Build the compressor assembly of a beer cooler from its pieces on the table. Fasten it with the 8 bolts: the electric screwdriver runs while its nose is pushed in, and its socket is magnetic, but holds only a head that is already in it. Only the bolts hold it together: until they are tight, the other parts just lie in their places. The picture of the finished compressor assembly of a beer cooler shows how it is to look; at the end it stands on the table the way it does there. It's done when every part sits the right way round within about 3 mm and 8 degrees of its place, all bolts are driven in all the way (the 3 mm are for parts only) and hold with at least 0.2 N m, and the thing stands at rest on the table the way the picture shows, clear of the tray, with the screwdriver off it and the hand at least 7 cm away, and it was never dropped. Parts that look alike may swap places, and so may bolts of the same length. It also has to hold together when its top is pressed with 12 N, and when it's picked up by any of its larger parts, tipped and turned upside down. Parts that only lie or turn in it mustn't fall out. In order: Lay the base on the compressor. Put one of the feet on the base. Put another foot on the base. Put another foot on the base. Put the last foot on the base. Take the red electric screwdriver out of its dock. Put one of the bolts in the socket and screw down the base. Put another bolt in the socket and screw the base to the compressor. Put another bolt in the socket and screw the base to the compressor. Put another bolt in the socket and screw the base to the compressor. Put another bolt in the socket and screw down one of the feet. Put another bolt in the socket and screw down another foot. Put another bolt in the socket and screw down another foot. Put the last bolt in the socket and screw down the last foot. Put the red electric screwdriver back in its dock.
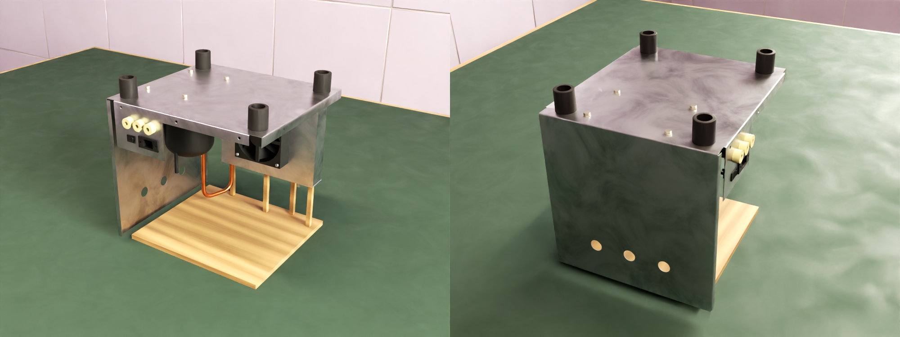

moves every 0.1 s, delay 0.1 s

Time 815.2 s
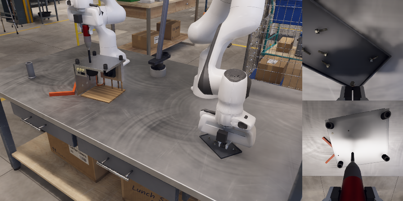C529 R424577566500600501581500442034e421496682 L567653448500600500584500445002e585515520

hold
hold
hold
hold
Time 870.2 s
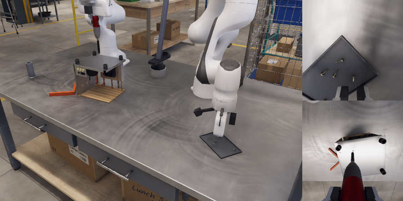C529 R433570585500600501581500442034e410501701 L568653471499600500533500594012e582508529

hold
hold
R500501500 L500502500
R501505500 L501509501500501500500
R501508500 L501514501
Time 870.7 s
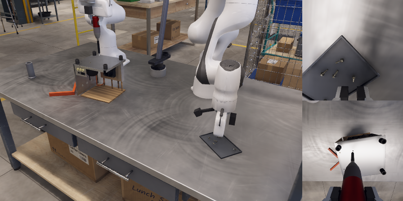C529 R433571585500600501581500442034e410501701 L568654471499600500534501594012e582508529

R501507501 L501513502500501499500
R500504500 L501507500
R500503500 L501504500
R500502500 L500503500
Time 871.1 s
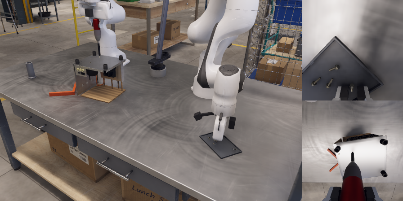C529 R433574585500600501581500442034e410501700 L569658471500600500535500594012e582511525

R500501500 L500502500
L500502500
hold
hold
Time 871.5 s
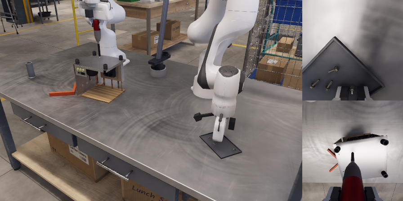C529 R433574585500600501581500442034e410501700 L569659471500600500535500594012e581512524

L500500500
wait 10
L500500500500500500488
R500500500
R500501500
R500502500
